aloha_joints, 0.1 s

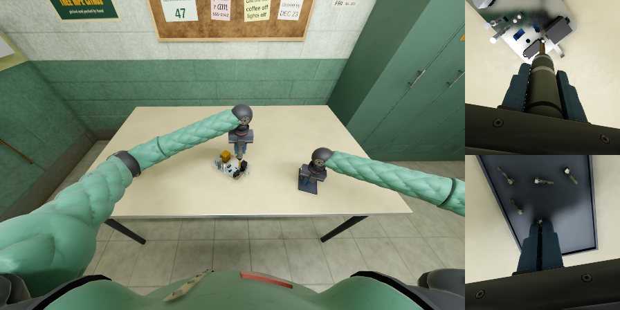R joints 42 69 -70 117 64 -76 -111, 585 -402 15, 0 1 -100, -36 -93 -1, 2. L joints 58 22 -67 107 63 -106 75, 676 -48 174, 0 0 -100, 0 -100 0, 30. Torso joints 736. Base. Head -1 47. Camera 142 -5 734, 67 -1 -74, -1 -100 0
[1.011, 0.389, -1.178, 1.875, 1.103, -1.846, 1.316, 0.27, 0.741, 1.206, -1.214, 2.040, 1.121, -1.319, -1.937, 0.02, 0.736, 0.000, 0.000, 0.000, -0.011, 0.825]

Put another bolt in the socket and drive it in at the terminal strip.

[1.011, 0.389, -1.177, 1.876, 1.104, -1.847, 1.317, 0.00, 0.743, 1.210, -1.211, 2.048, 1.124, -1.325, -1.934, 0.05, 0.736, 0.000, 0.000, 0.000, -0.012, 0.825]
